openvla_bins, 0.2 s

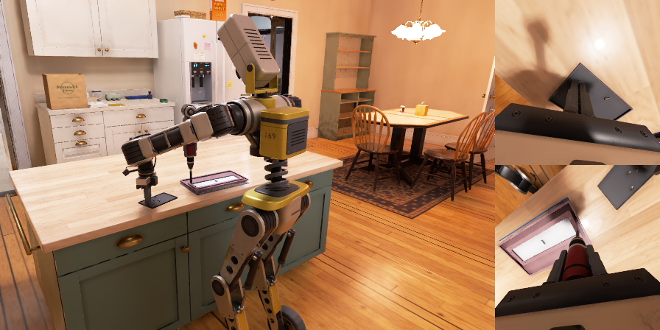R -278 -53 1645, -2 95 30, -94 9 -34, 35. L -439 157 1498, -2 95 30, 13 -29 95, 2. Base. Camera 620, 2 -95 -30

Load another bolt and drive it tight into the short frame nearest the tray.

128 128 128 128 128 128 0 128 128 127 128 128 128 0 128 128 128
